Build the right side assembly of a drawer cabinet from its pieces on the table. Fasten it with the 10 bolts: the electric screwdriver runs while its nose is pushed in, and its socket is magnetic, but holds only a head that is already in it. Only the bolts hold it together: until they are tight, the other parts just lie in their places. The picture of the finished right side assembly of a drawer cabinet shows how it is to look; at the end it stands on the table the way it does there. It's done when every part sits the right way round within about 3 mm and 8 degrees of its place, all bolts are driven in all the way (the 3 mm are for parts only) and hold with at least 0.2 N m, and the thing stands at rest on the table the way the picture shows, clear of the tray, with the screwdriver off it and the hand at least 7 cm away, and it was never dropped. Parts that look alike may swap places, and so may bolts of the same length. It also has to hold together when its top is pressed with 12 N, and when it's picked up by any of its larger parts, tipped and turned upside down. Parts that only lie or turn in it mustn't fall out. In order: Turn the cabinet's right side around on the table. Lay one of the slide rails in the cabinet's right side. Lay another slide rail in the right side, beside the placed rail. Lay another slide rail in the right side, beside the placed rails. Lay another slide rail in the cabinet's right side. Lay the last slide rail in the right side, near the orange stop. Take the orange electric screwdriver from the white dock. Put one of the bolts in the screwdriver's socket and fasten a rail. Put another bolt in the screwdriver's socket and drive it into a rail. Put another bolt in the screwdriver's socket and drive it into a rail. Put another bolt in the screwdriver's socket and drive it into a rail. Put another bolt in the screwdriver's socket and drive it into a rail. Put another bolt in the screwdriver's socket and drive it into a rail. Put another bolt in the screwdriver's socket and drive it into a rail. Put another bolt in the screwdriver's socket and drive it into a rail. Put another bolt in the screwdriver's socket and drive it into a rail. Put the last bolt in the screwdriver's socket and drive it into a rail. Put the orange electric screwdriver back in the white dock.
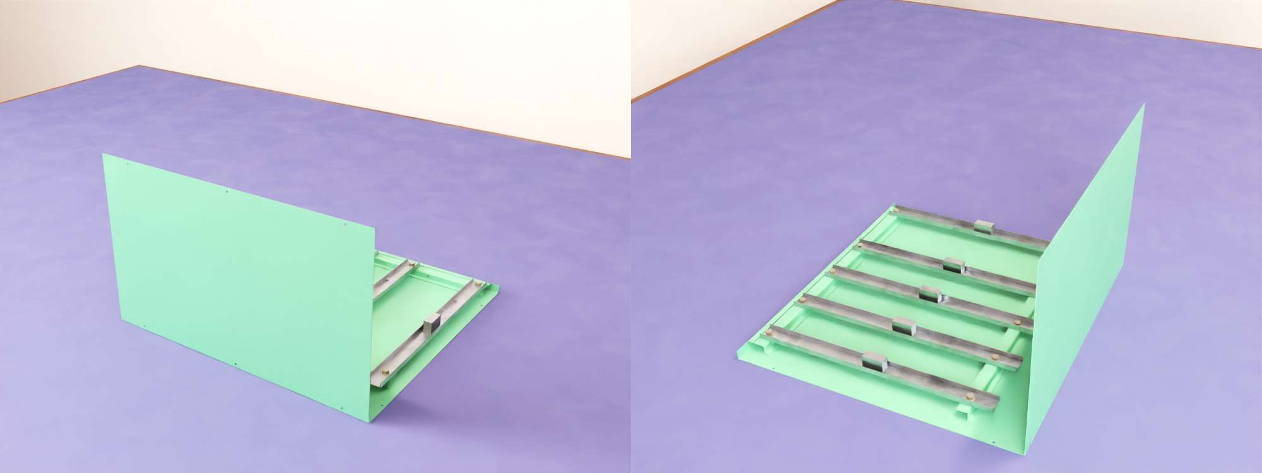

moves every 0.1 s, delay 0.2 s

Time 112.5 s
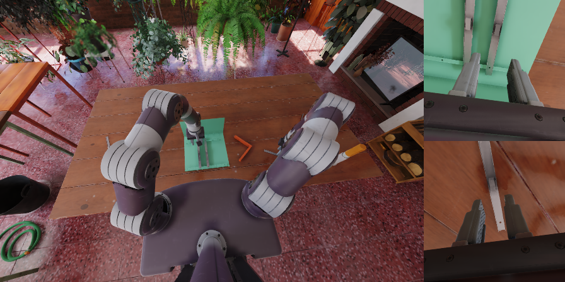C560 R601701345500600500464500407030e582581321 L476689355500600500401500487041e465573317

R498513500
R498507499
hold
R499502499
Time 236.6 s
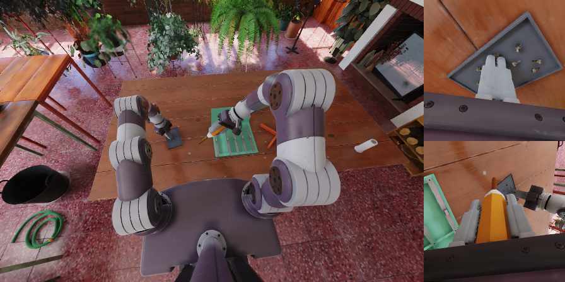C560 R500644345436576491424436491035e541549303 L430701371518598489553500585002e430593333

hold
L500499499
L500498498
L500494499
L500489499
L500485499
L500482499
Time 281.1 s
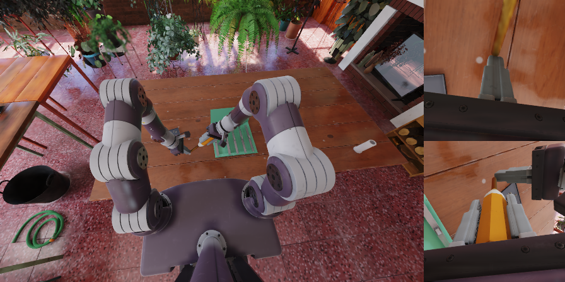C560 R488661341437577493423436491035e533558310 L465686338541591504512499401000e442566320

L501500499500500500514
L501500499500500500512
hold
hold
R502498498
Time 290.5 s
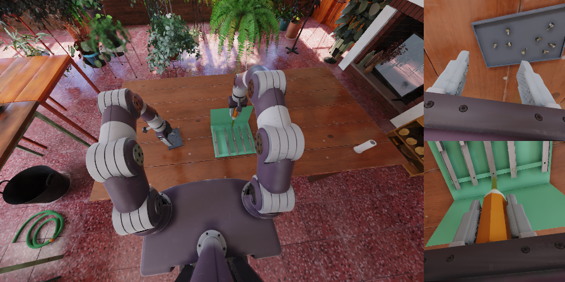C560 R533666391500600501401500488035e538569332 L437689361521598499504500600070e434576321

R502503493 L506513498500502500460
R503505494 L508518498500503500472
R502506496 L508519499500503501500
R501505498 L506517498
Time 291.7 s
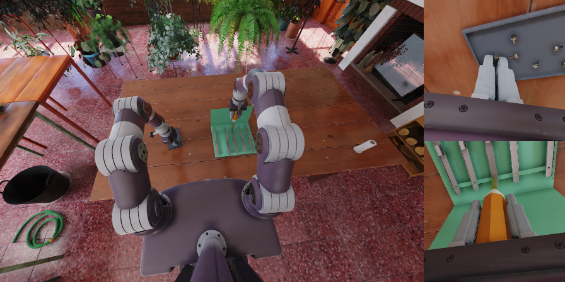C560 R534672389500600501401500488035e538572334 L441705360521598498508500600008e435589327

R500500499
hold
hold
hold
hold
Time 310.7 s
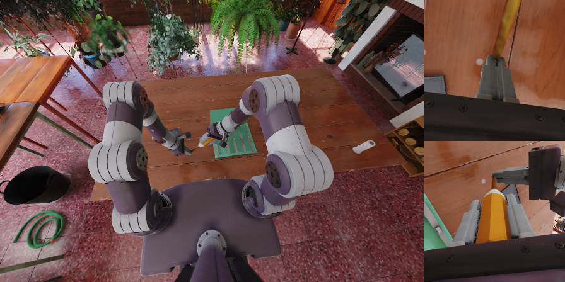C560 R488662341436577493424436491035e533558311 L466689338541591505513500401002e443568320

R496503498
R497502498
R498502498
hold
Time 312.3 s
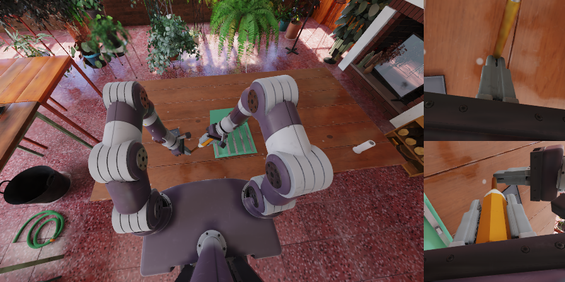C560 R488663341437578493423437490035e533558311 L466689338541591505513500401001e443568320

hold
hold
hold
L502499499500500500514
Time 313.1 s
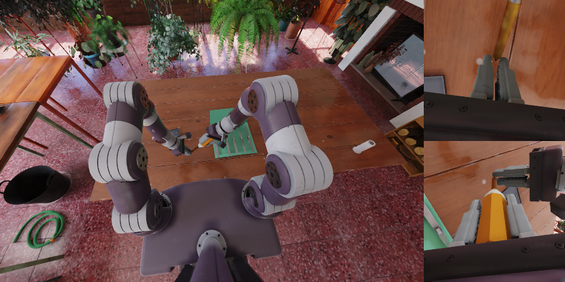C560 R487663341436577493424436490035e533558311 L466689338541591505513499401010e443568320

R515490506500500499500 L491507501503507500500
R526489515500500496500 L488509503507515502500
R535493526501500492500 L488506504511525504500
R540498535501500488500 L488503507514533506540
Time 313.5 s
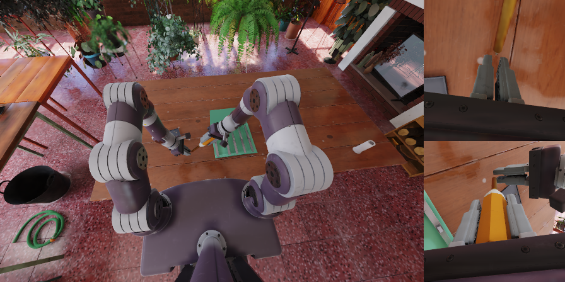C560 R492661343437578492423437491035e536557312 L464691339541591504505503400010e441571321

R542501539502500485500 L488502509515538507540
R543502540503501482500 L488501510515540507539e500500504
R544501540503501481500e504503516 L489500510514541508500
R544501540503500480500 L489500510513541509500
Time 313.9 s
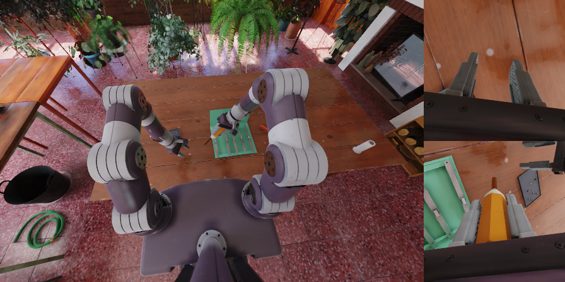C560 R508661357452588493413452490035e540556318 L458693342535593504456521413065e440572321

R544503540503500480500 L489500509512542509500
R544501542504500481500 L489498510512542509500
R544501541503501483500 L489499510510542509500
R540502538503501485500 L489499510508543509500
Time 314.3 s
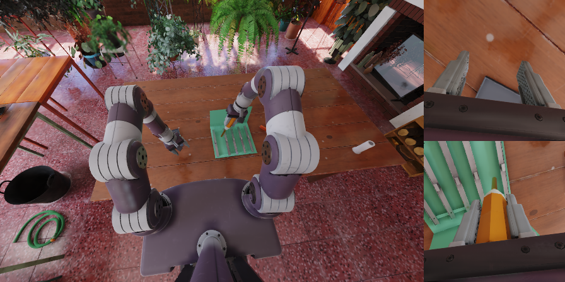C560 R527663375479598496403478488035e541562326 L453694347526597503412525460070e441572321

R534503533502500489500 L489499510507543508500
R524505524502500493500 L490499510506543508500
R513507513502500496500 L489498509506543508500
R506506505 L489498509505543507500
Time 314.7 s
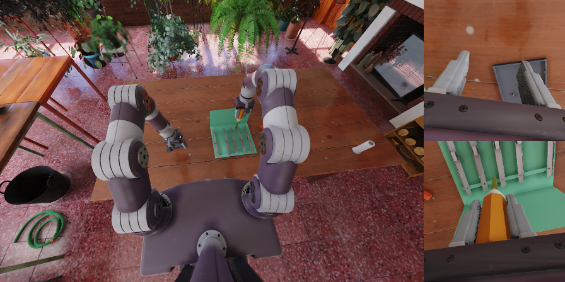C560 R542665390497600498401496488035e544569333 L449693351516599501404515525070e443573322

R502502501501500499500 L489498510503543507500
L490498509502543507500
L490498509501543506500
L490498510501543504500
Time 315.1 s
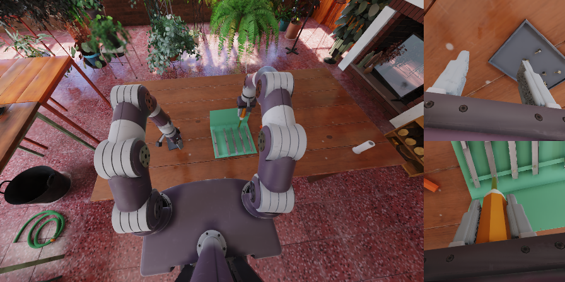C560 R545668392499600500401499488035e544571334 L444693356506600500438503579070e444574323

L491498511501544503500
L491498511501544501500
L491498510500544501500
L491498509500543500500
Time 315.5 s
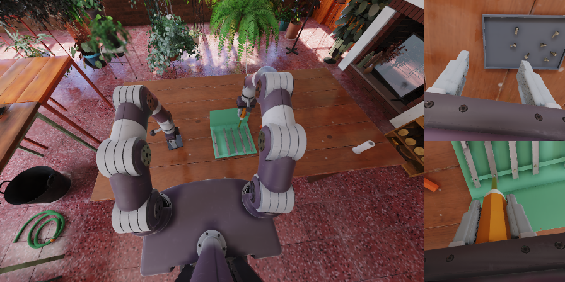C560 R545668392499600500401499488035e544571334 L441693361501600500499500600070e443576325

L492498510501543500500
L494499508501538500500
L495498506501531500500
L496498503500520500500
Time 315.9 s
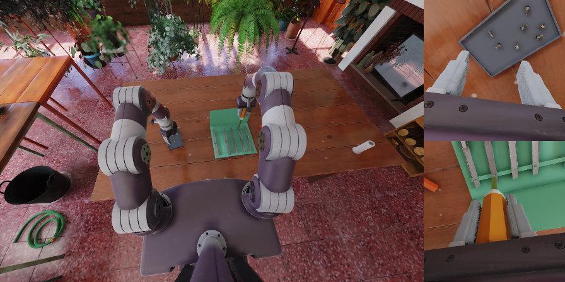C560 R545668392499600500401499488035e544571334 L437692365500600499559500581070e441578326

L498498501500509500500
hold
hold
hold
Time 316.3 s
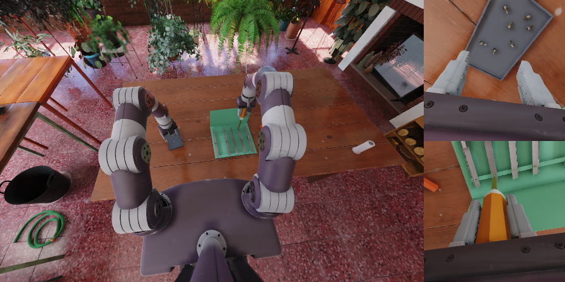C560 R545668392499600500401499488035e544571334 L436692367500600499577500564070e440578326

hold
hold
hold
hold
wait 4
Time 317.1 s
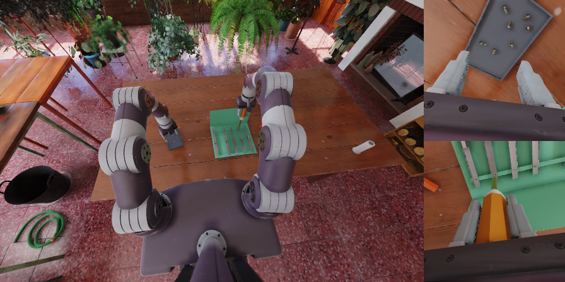C560 R545668392499600500401499488035e544571334 L436692367500600499577500564070e440578326

hold
hold
hold
hold
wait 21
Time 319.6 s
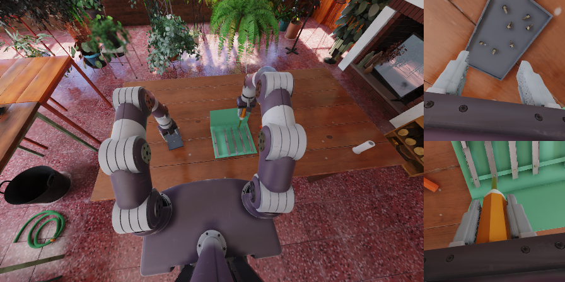C560 R545668392499600500401499488035e544571334 L436692367500600499577500564070e440578326

hold
hold
hold
hold
hold
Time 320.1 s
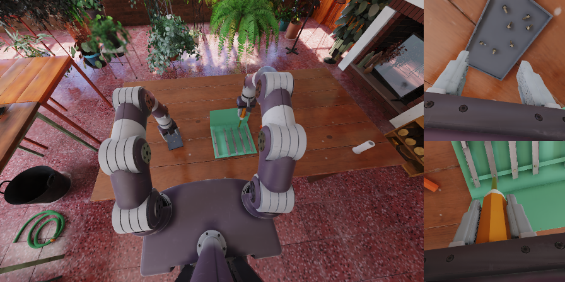C560 R545668392499600500401499488035e544571334 L436692367500600499577500564070e440578326

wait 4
L500500499500500500460
R499500498 L501506496500500500460
R499503497 L504513493501500500460
R499505497 L505519491501500500479
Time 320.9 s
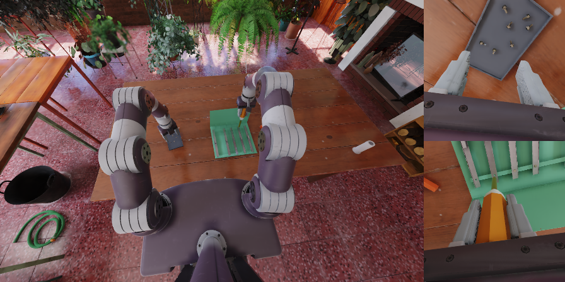C560 R545668392499600500401499488035e544571334 L436692367500600499577500564037e441579326

R499505498 L504520492
R500504499 L503517494
R500502499 L503514496
R500501499 L502511498
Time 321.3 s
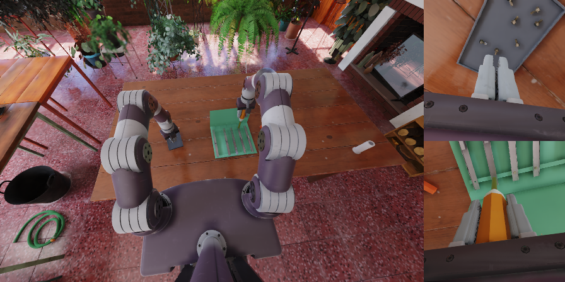C560 R545671392499600500401499488035e544573335 L438700364500600500577500564007e441584328

R500501499 L501509498
R500500499 L500506499
L499504499
R500499498 L499502499
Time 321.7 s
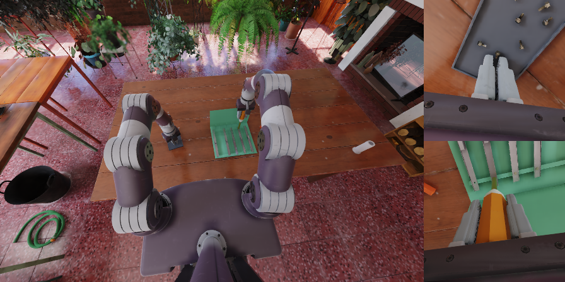C560 R545672392499600500401499488035e544574335 L438705363500600500577500564007e442587329

hold
R499499499
hold
hold
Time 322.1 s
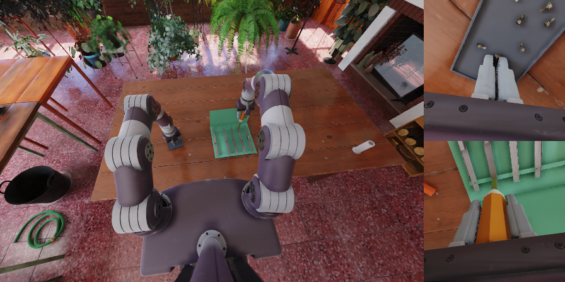C560 R545673392499600500401499488035e544574336 L438706364500600500577500564007e441588329

hold
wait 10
R499499499
R499501499
R499503499
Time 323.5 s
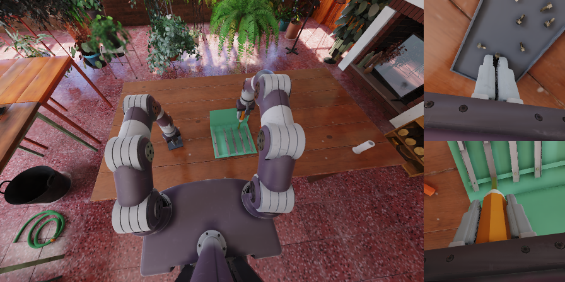C560 R544673392499600500401499488035e544574336 L438706363500600500577500564007e441588329

R500503498
R500504498
hold
hold
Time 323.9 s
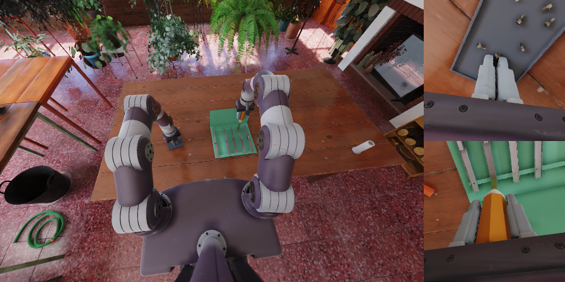C560 R545674392499600500401499488035e544575336 L438706364500600500577500564007e441588330

hold
hold
hold
R499503498
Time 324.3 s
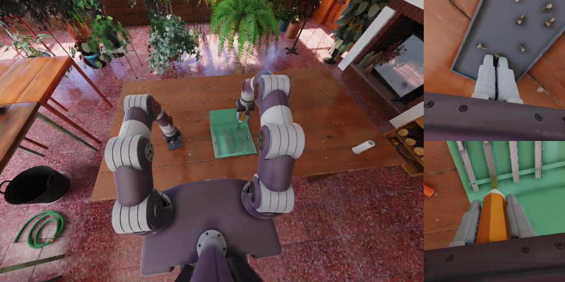C560 R545674392499600500401499488035e544575336 L438706364500600500577500564007e441588330

hold
hold
R500502498
hold
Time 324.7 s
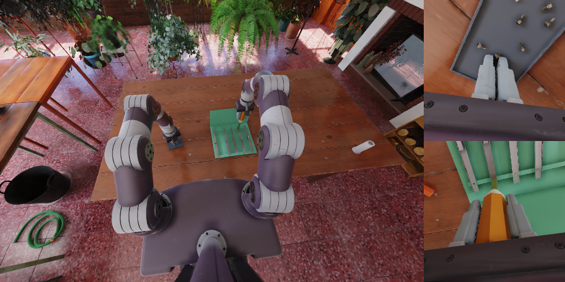C560 R544674392500600500401500488035e544575336 L438706364500600500577500564007e441588330

hold
hold
R499503499
hold
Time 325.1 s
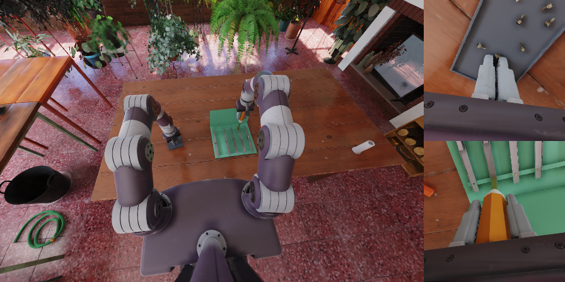C560 R544674392500600500401500488035e544575336 L438706364500600500577500564007e441588330

R499502498
R499502497500500500500
hold
R500503497
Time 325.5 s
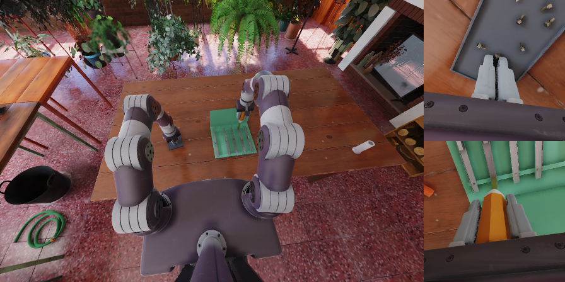C560 R544674392500600500401500488035e544575336 L438706364500600500577500564007e441588330

hold
hold
R501503498
hold
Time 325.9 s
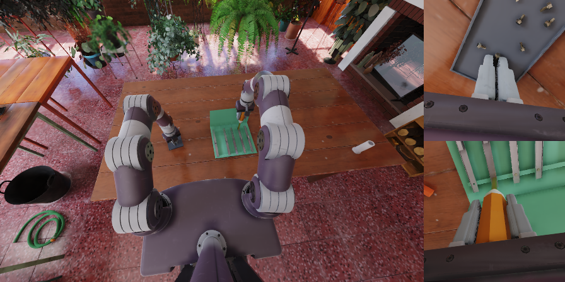C560 R544675392500600500401500488035e544575336 L438706364500600500577500564007e441588330

R500503499
hold
hold
hold
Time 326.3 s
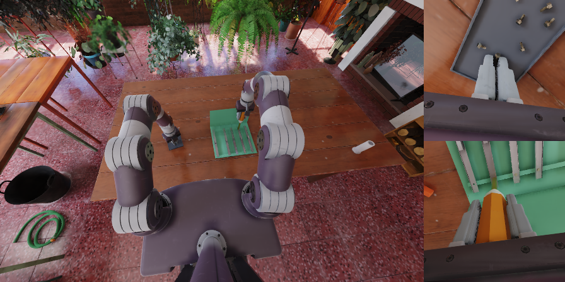C560 R545675392500600500401500488035e544575337 L438706364500600500577500564007e441588330

R500502498
hold
R500503498
hold
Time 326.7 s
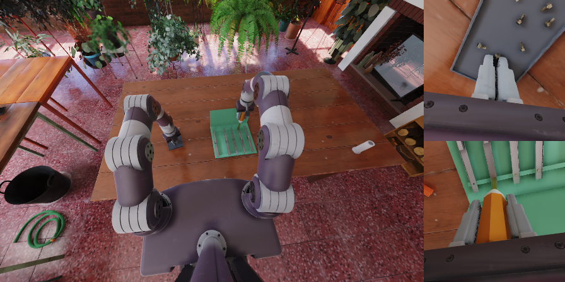C560 R544675392500600500401500488035e544575337 L438706364500600500577500564007e441588330

hold
hold
hold
hold
hold
hold
R500503498
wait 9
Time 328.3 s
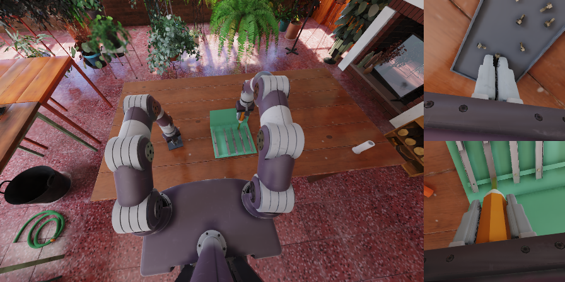C560 R544675392500600500401500488035e544575337 L438706364500600500577500564007e441588330

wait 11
R500501498
R500498499 L500500499
R502497498500500501500
R504499496502500504500 L500501499500500500503
R506499495503500506500 L500501499500500500503
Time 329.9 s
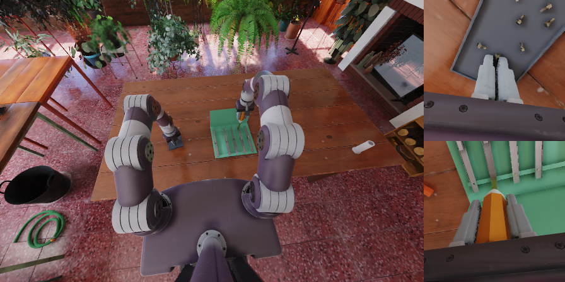C560 R545674392499600500401499488035e544575336 L438706364500600500577500564007e442588329

R506499496502500506500 L500501499500500500496
R507500496502500507500
R508500496503500508500 L500501499500500500495
R508501495503500508500
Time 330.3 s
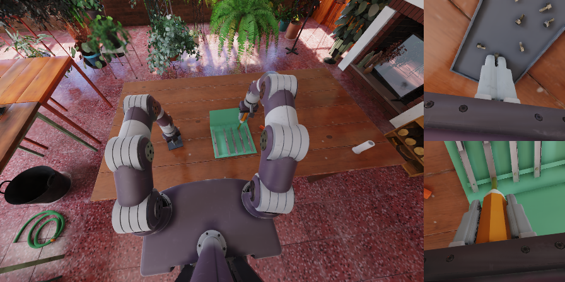C560 R548674390488599505401489488035e549573334 L438706364500600500577500564003e441588329

R508501495503500507500
R508501495503501507500
R508501495503501507500
R508501495502500507500
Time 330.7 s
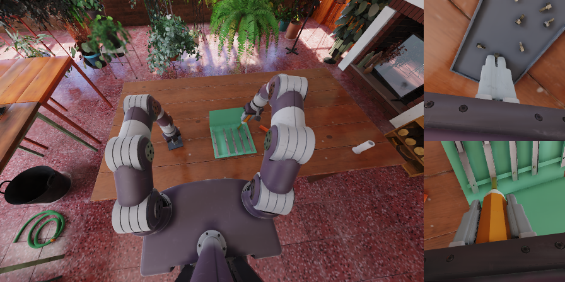C560 R551675389475596510404477487035e555573332 L438706364500600500577500564002e441588330

R507501495502500506500
R505500496501500504500 L500500498
R503499497501500502500 L500499498
R502497497 L500495498
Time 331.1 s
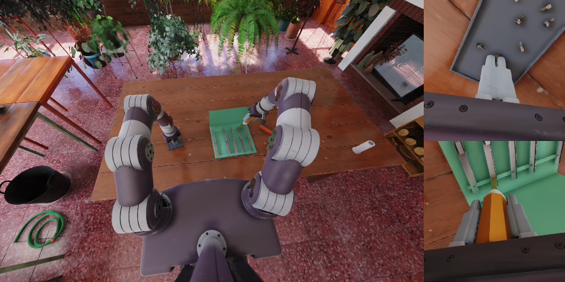C560 R554676388465593514407467486035e560574331 L438706364500600500577500564002e441588329

R501494497500500500500 L500490498
R500491498 L499484499
R500488499 L499481500
R500489499 L499486499
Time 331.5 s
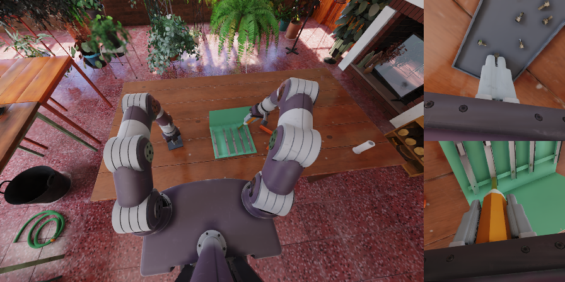C560 R554675387465592515407467486035e561573330 L438702363500600500577500564002e442584328

L499494499
hold
hold
hold
